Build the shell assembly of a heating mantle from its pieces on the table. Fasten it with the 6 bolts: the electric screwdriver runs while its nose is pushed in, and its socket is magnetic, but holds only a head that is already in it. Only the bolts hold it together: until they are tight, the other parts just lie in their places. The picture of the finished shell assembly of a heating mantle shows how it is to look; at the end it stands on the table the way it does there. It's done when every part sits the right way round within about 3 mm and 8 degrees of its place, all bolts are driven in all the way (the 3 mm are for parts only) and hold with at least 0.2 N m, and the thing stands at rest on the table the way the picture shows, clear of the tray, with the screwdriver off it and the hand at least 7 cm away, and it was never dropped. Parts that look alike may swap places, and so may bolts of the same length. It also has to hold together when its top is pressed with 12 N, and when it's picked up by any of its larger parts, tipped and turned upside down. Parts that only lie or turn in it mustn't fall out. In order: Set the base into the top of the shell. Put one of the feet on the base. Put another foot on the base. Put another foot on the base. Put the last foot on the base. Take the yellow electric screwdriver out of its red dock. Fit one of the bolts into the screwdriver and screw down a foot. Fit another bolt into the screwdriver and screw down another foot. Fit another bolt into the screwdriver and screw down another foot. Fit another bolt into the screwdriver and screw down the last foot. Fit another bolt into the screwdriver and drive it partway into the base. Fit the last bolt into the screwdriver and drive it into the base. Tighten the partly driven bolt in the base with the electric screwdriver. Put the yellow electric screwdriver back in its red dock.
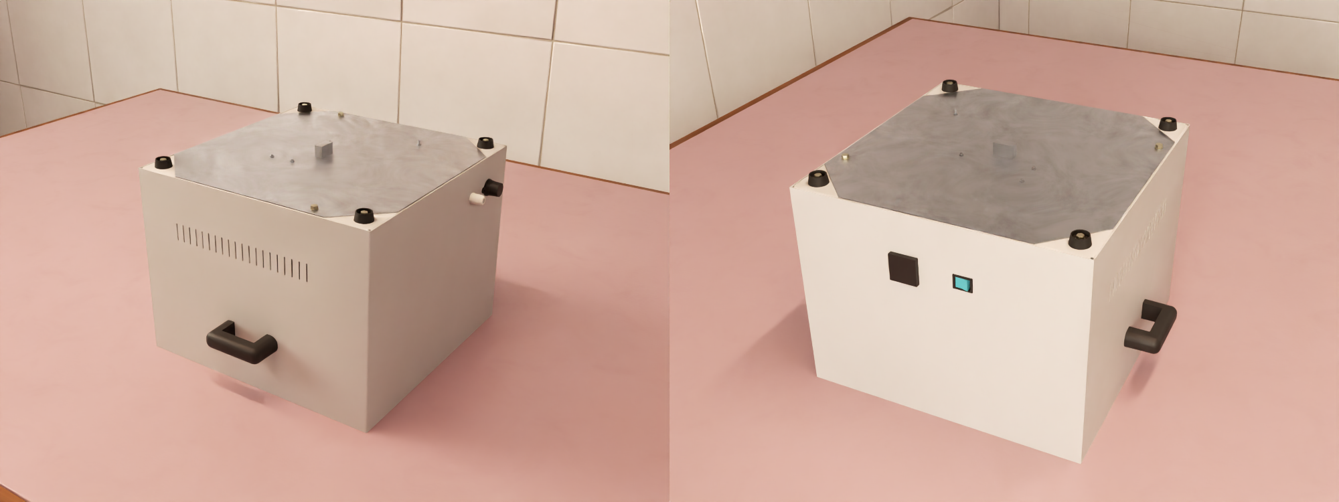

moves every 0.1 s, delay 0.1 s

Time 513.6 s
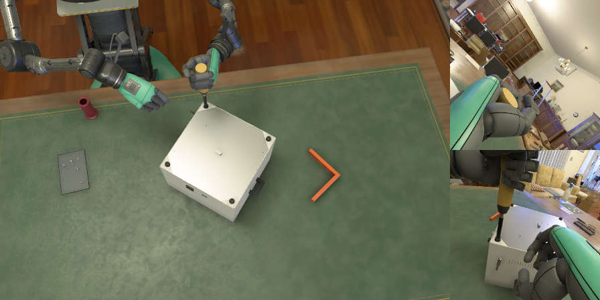C569 R458760395542589517575477438003t518534606i518560608m506543574r490540566l478539560e346757427 L475724390409489460459512590000t536437603i520464570m505466570r490467563l478468560e498771506

hold
hold
L500502499
hold
Li501492487
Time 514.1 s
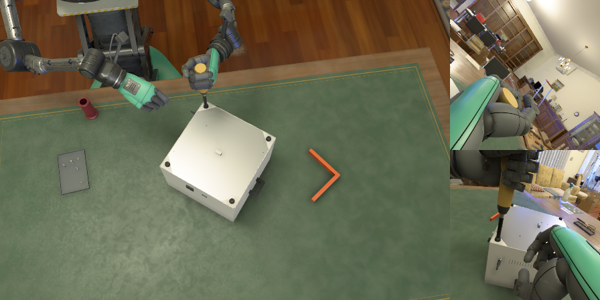C569 R458760395542589517575477438003t518534606i518560608m506543574r490540566l478539560e346757427 L474724390409490460459512590000t536437603i520464570m505466570r490467563l478468560e498771506

Lr500491493
L499503500l499491489
L499504500
L499505500
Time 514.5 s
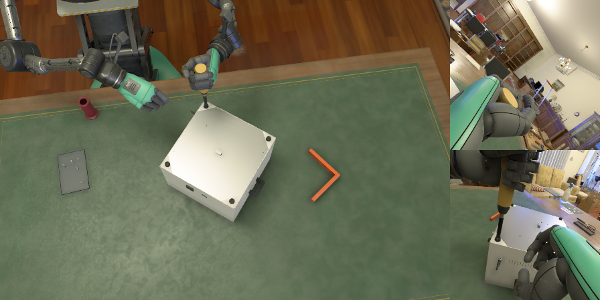C569 R458760395542589517575477438003t518534606i518560608m506543574r490540566l478539560e346757427 L474725390409490460459512590000t536437602i520464570m505466570r491467563l478469560e498771506

Lr500491492
L499504499
Lm500490490
hold
